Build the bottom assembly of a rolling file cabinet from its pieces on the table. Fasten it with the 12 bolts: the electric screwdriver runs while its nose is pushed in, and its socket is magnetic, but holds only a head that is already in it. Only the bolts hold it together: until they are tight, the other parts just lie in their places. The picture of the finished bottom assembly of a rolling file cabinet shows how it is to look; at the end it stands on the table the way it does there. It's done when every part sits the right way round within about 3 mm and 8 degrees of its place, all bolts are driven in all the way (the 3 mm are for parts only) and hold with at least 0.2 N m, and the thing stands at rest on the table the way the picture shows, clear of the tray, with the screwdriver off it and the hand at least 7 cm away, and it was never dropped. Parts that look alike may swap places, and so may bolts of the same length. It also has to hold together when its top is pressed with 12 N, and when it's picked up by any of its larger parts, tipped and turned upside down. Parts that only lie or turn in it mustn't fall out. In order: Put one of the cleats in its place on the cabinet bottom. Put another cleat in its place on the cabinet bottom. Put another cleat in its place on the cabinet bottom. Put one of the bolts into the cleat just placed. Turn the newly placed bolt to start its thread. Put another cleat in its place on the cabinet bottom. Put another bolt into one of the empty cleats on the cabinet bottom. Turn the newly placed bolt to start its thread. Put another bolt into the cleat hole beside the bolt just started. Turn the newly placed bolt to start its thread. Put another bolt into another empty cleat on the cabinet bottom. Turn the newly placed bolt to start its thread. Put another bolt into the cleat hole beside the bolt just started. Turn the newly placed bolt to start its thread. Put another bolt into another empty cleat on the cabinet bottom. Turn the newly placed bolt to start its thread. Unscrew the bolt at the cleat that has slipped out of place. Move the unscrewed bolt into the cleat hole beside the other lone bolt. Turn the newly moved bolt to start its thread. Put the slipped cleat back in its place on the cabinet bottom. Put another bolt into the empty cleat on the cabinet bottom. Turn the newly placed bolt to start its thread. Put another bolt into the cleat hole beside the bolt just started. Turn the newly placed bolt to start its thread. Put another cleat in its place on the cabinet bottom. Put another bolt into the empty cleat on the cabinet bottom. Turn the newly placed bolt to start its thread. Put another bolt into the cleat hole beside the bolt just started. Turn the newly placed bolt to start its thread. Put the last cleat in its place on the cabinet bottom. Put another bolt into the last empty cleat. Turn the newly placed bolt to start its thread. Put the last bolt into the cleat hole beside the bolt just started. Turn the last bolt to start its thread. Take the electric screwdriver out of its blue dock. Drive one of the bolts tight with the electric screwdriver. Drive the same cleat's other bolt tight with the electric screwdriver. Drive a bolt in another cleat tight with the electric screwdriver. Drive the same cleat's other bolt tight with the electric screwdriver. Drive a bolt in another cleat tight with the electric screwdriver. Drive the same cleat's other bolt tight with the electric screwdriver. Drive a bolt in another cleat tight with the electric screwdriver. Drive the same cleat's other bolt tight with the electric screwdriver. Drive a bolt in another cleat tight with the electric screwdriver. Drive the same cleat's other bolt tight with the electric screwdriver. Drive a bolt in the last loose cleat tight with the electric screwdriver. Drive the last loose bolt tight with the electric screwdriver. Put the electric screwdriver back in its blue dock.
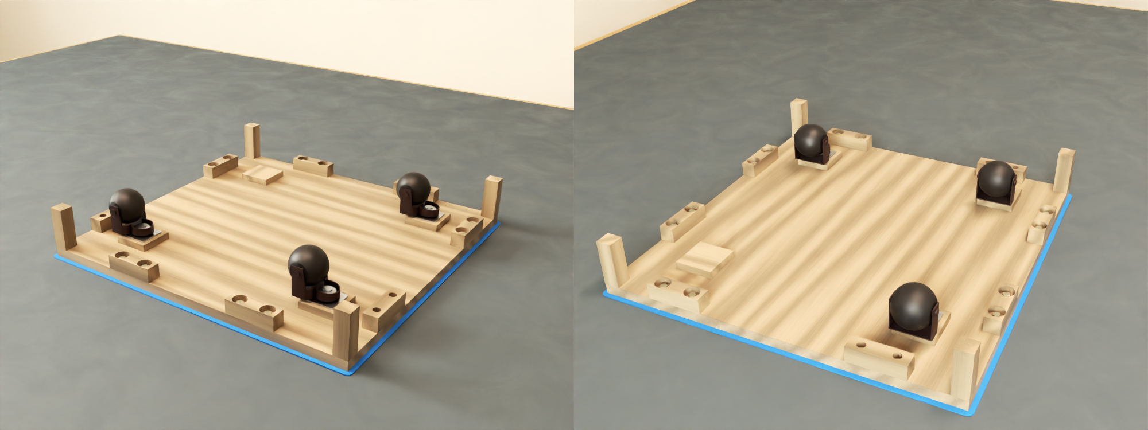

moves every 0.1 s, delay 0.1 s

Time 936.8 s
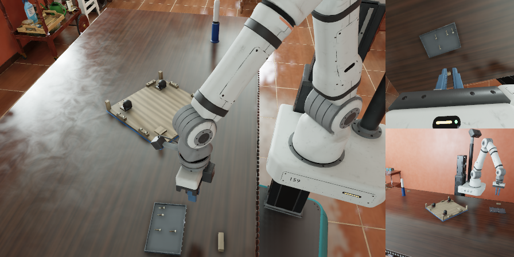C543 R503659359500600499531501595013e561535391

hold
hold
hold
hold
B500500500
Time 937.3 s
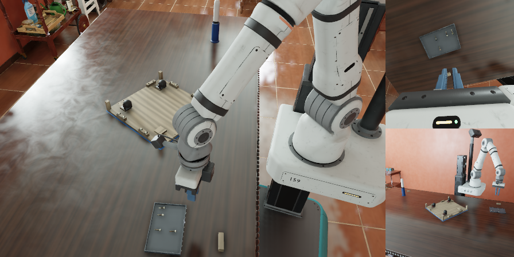C543 R503659359499600499532501595013e561535391

hold
B496500500
B489500503
R502499499 B480500507
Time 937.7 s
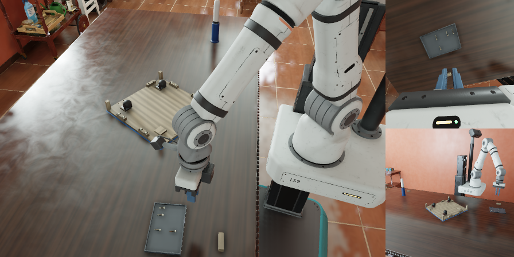C543 R503659359499600499532501595013e561535390

R504499496500499500500 B471500513
R506499493500497500500 B464499521
R507499491500496500500 B457498529
R508500489500497500500 B451498536
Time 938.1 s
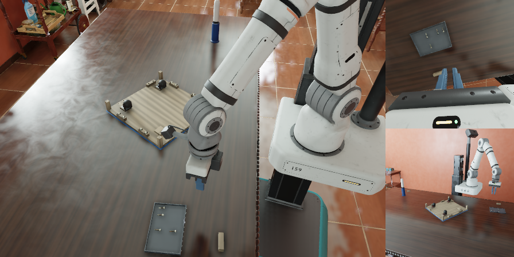C543 R511659369499600499527501596013e568535404

R508500490499497500500 B447497539
R507500492 B445496542
R505500495500498500500 B445496542
B447496539
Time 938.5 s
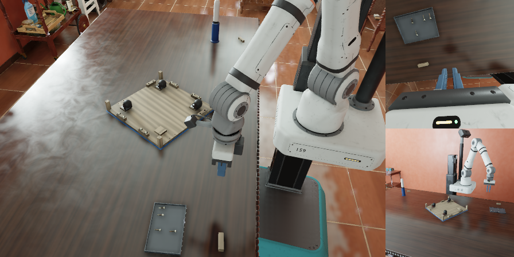C543 R525659382499600499517501599013e578534423

R498500500500500500500 B451496537
R496501502500501500500 B457496533
R494500504 B465495529
R493500505500502500500 B475495522
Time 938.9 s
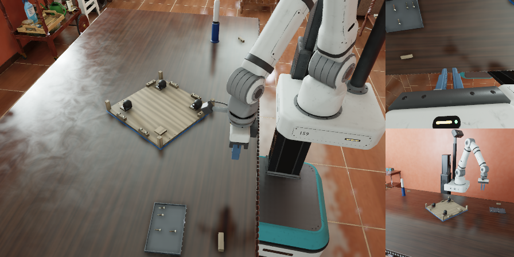C543 R534659395499600499510501600013e584535438

R490500507500503500500 B484495512
R487501510500504500500
R488501509500504500500
R491500507
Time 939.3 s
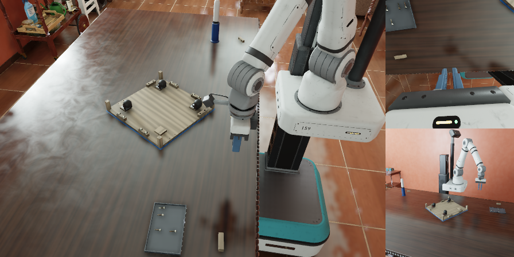C543 R533659400499600498512502599013e585535443

R495499505500501500500
hold
R499500500
hold
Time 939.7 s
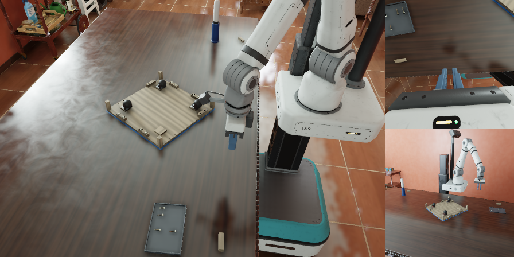C543 R531659402500600498514502599013e583535443

hold
R500500500
hold
B500500500
hold
B500500499
R499500501 B500500495
R496500504500501500500 B500500487
R493500508500503500500 B500500475
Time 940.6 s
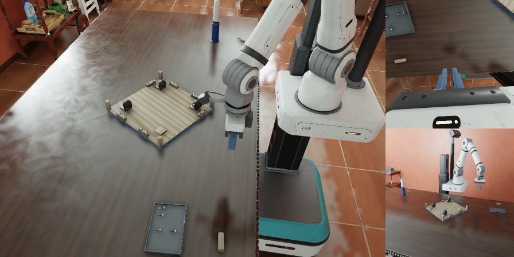C543 R530659403499600498515502599013e583535444

R489500513500504500500 B500500462
R486500516500505500500 B500500451
R486500518500505500500 B500499440
R487500519500505500500 B500499430
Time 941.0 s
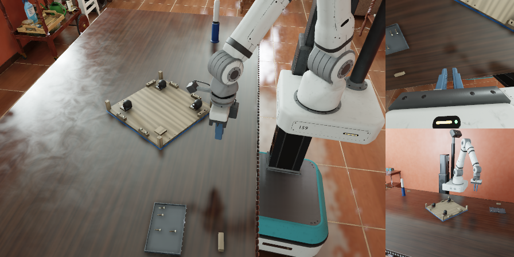C543 R519659417499600498530502595013e578535449

R489500518500505500500 B500498421
R490500516500505500500 B500498413
R492499516500505500500 B500498404
R493500516500504500500 B501497397
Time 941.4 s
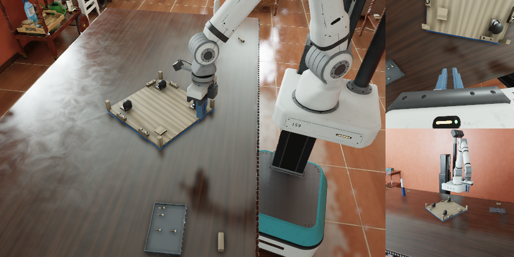C543 R508659439499600498549502587013e574536456

R493501514501503500500 B501497390
R497500513501503500500 B499498386
R499498512500503501500 B500495384
R496501509 B501493383
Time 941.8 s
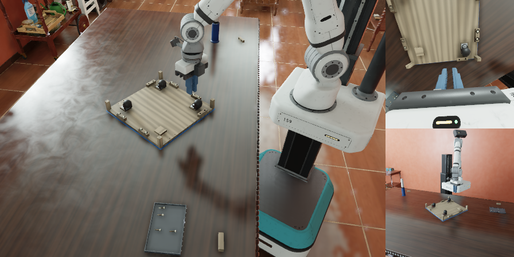C543 R501658471499600499571502570013e569536469

R497502505500501500500 B498496382
R504497503 B500494382
R498499501 B504489390
R491504497500499499500 B501494398
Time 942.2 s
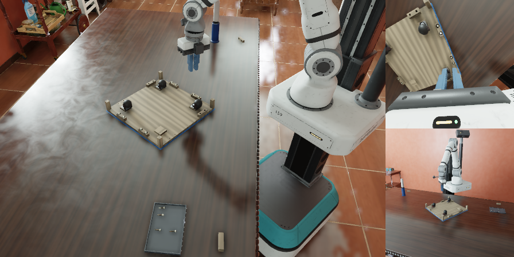C543 R501658506498600499588502547013e567536484

R503497487501497500500 B499496400
R502497489 B501491406
R490505494500498499500 B501493411
R497500489500498500500 B498496417
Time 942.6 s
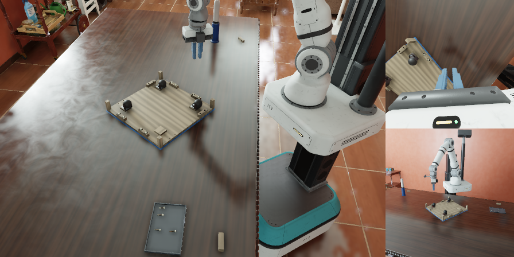C543 R508660531499600500596501526013e568536496

R500496487500497501500 B500491424
R490503492499497500500 B500491430
R493501491500497500500 B498493437
R498497488500497501500 B499491446
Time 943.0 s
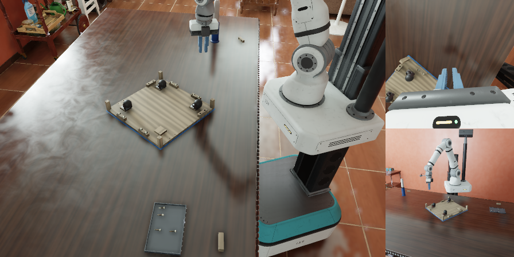C543 R515658542498600500599502515013e570536502

R491502489500496500500 B498490455
R490501488500496499500 B497491464
R493497485500496500500 B498490473
R489501486500496500500
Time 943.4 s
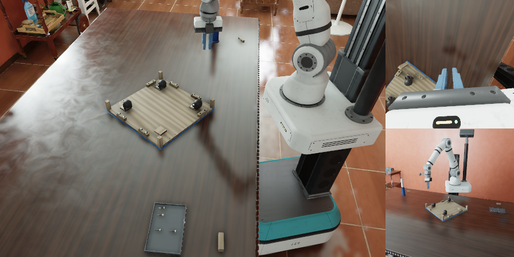C543 R516658545498600500599502512013e570536503

R489502485500495500500
R493499485500496500500
R495499490
R496500495500499500500
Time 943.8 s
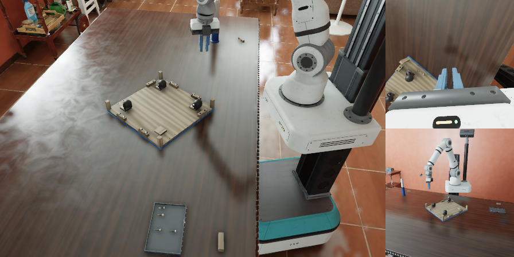C543 R513659540499600500599501517013e568536501

R498500497
hold
R500500500
hold
R500500500500499500500
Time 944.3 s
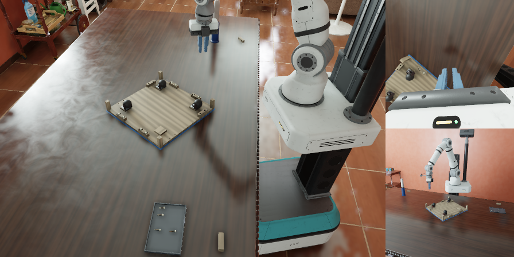C543 R512659540499600500598501517013e568536501

R500500500500500500500 B500500500
hold
hold
hold
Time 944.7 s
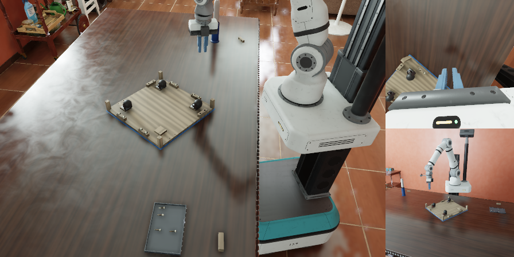C543 R511659540499600500598501517013e567536501

hold
hold
hold
hold
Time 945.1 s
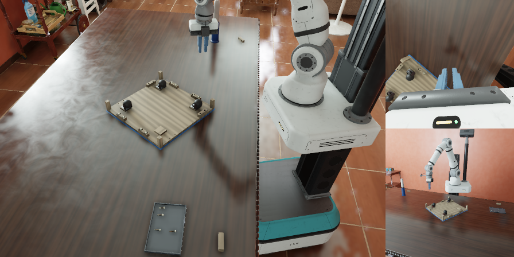C543 R512659540499600500598501517013e568536501

hold
hold
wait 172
R501500502500501500500
R504501507500503500500
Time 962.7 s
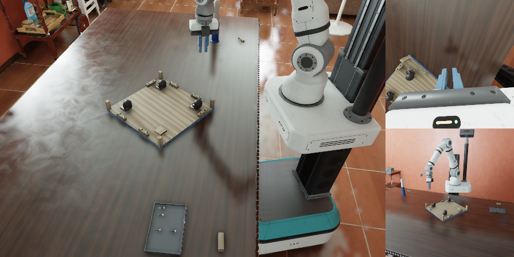C543 R512659540499600500598501517013e568536501

R507502513500505500540
R510504519500507500540
R514507525500510500540
R518509532500513500540
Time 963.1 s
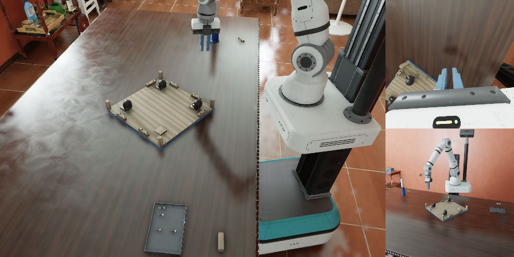C543 R515660545499600500599501511013e568536504

R522510538500515500539
R524510543500517500500
R525510547500518500500
R525511548501518499500
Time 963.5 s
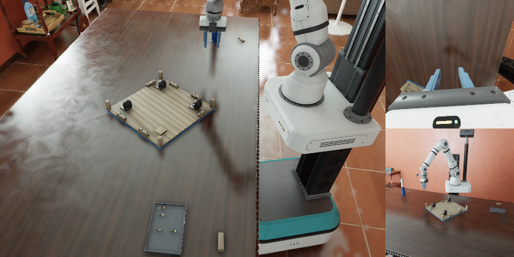C543 R525665563498600500599502485053e570540516

R526512547501518499500
R527511547500518500500
R527510547500519500500
R527510546501518499500
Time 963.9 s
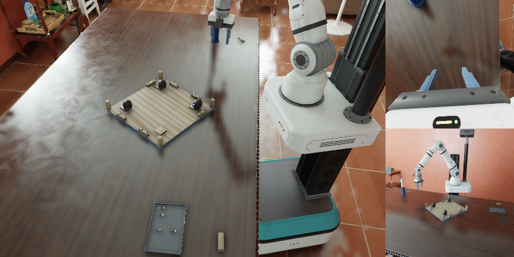C543 R535669581499600500593501462060e571544526

R525510545501518499500
R525510545500518500500
R525511545500518500500
R526511545501518500500
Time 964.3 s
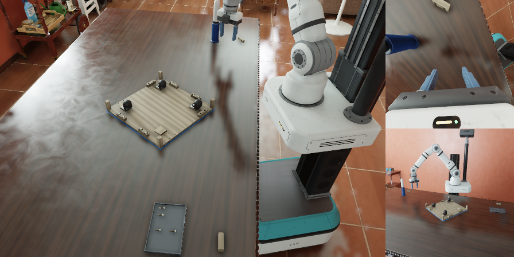C543 R546673601499600500579501439060e575552538

R526511544501518500500
R525512543501517500500
R522513540500515499500
R518513534500513499500
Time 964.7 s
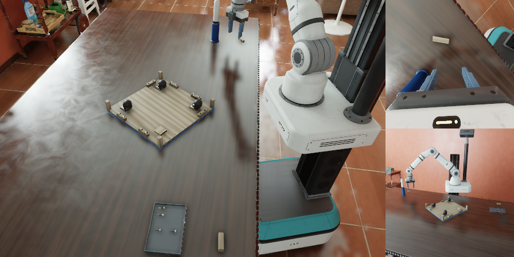C543 R557678620499600500560501420060e579561550

R514512527501511500500
R512511520501509500500
R508511514501506500500
R504511508500503500500
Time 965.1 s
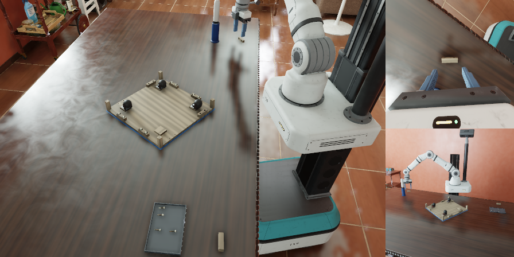C543 R563683632500600500546500411060e582571558

R501508502
hold
R499500500501500500500
hold
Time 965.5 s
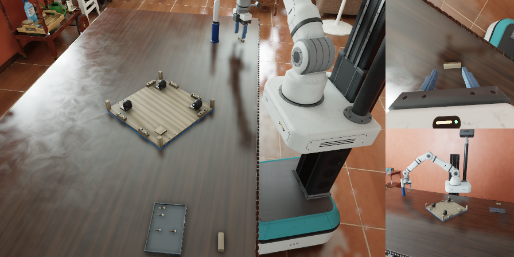C543 R565687634500600500543500410060e583574560

hold
hold
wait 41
R503503499
R506507497500501500500
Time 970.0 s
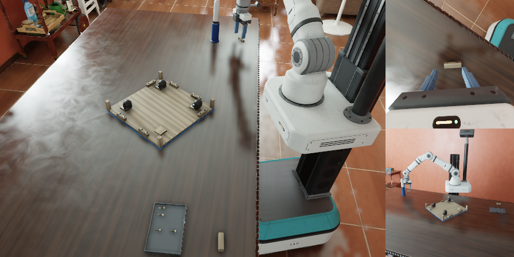C543 R565687634500600501543501410060e583574560

R508511497500502500500
R507513498500502500500
R504512499
R501509499
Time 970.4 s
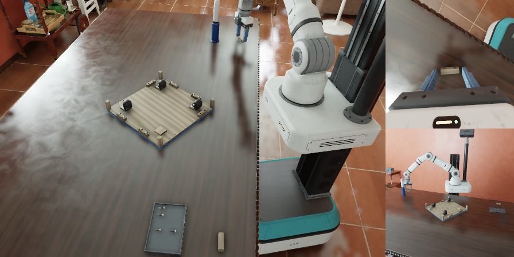C543 R567692633500600501541501409060e584575562

R500505500
hold
hold
R500499500500500500493
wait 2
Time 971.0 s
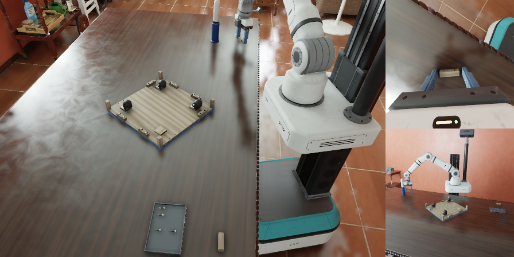C543 R567693633500600501541501409060e584576562

hold
R500500500500500500493
hold
R500500500500500500493
